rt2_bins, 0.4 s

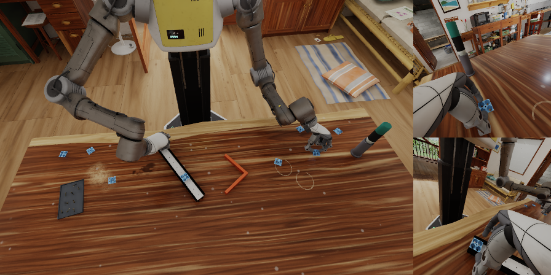R 459 -172 73, -24 -14 -96, -55 84 2, 24, tips 15 23 122, 17 79 124, 7 47 80, -11 43 71. L 539 522 27, 35 -6 -93, -15 -99 1, 11, tips 16 -31 122, 18 -69 123, 7 -47 72, -11 -46 63. Base. Camera 975 4 869, -56 4 -83, 10 99 -2

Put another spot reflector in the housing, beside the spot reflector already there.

0 128 121 128 128 128 130 195 128 128 128 128 128 128 128 128 128 128 128 128 128 126 132 128 128 124 255 128 128 128 128 128 128 128 128 128 128 128 128 128 128 128
